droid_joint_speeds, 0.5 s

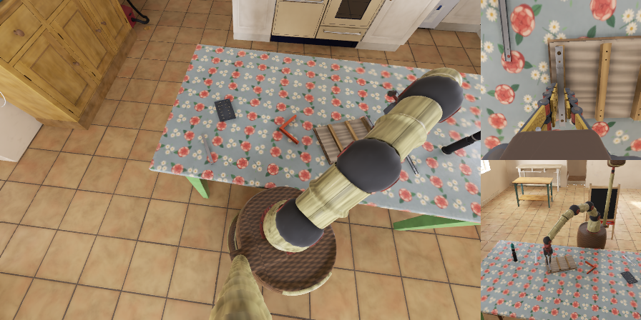R joints 66 41 32 52 0 55 119, 327 -680 824, 0 -1 -100, 8 100 -1, 14. Torso joints 180. Base. Camera 31 164 1649, 38 -12 -91, -31 -95 0

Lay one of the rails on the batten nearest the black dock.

[-0.01, 0.03, -0.01, -0.02, -0.01, 0.04, 0.01, 1.00, 0.000, 0.000, 0.000, 0.000]
